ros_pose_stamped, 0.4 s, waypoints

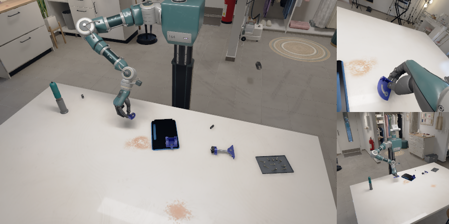R 450 -174 87, 8 26 -96, 88 -48 -6, 0, tips 15 40 124, 24 54 126, 6 54 125, -11 43 56, -22 42 51. Base. Camera 1220 302 886, -71 -22 -66, -30 95 0
pose: {position: {x: 0.4500, y: -0.1745, z: 0.0867}, orientation: {x: -0.853, y: -0.503, z: -0.100, w: 0.094}}
gripper: {position: 0.0000}
thumb: {thumb_x: 0.0151, thumb_y: 0.0400, thumb_z: 0.1244}
index: {index_x: 0.0236, index_y: 0.0538, index_z: 0.1256}
middle: {middle_x: 0.0062, middle_y: 0.0539, middle_z: 0.1252}
ring: {ring_x: -0.0105, ring_y: 0.0426, ring_z: 0.0559}
little: {little_x: -0.0216, little_y: 0.0415, little_z: 0.0509}
base: {forward: 0.0000, left: 0.0000, turn_left: 0.000}

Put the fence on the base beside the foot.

pose: {position: {x: 0.4512, y: -0.1452, z: 0.1013}, orientation: {x: -0.714, y: -0.679, z: -0.142, w: 0.096}}
thumb: {thumb_x: 0.0163, thumb_y: 0.0508, thumb_z: 0.1206}
index: {index_x: 0.0224, index_y: 0.0490, index_z: 0.1235}
middle: {middle_x: 0.0057, middle_y: 0.0484, middle_z: 0.1227}
ring: {ring_x: -0.0108, ring_y: 0.0429, ring_z: 0.0556}
little: {little_x: -0.0209, little_y: 0.0407, little_z: 0.0516}
